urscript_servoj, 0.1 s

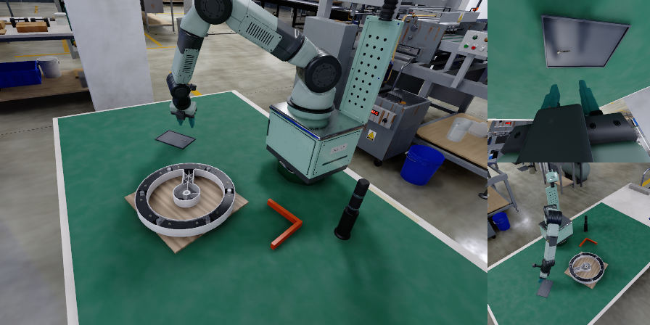R joints 25 56 -20 105 -29 21 -58, 307 -417 75, -23 -38 -90, 77 -64 7, 40. Camera 659 572 616, -45 -68 -58, -85 52 6
servoj([0.4405, 0.9821, -0.3408, 1.8300, -0.5131, 0.3637, -1.0058])
rq_move(147)

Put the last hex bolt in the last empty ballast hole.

servoj([0.3832, 0.9851, -0.3988, 1.8913, -0.6018, 0.2462, -1.0362])
rq_move(151)
